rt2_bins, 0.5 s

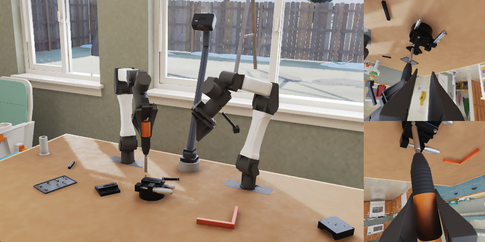R 297 -62 246, 50 50 -71, -71 71 0, 36. L 259 149 258, 25 -60 -76, 92 39 -1, 24. Camera 1555 667 728, -87 -40 -28, -42 91 2

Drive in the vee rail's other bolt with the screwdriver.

0 129 128 125 128 128 128 167 128 128 128 128 128 128 172
